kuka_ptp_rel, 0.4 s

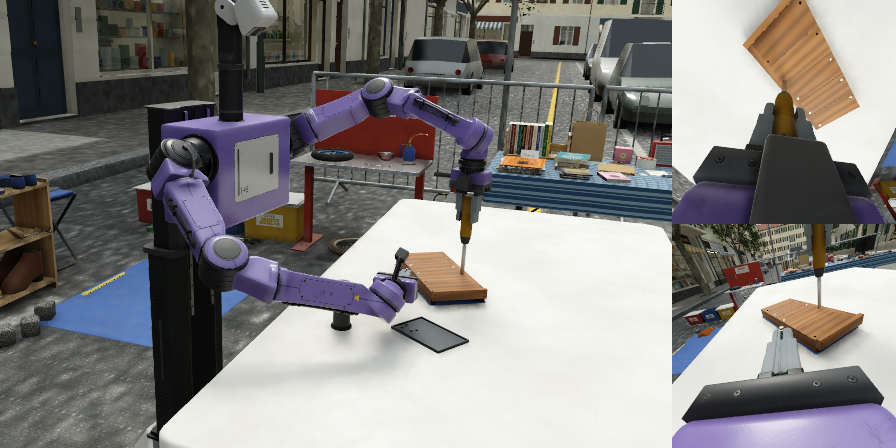R joints 52 29 111 67 131 73 -121, 539 11 850, -13 99 -7, 99 13 0, 2. L joints 123 26 42 69 -23 -90 -50, 615 240 955, 0 0 -100, -98 19 0, 29. Torso joints 686. Base. Camera 1028 -1365 1392, -42 86 -28, 89 45 3

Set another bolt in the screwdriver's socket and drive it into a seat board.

R: GRIP(0.0)
L: GRIP(0.0)
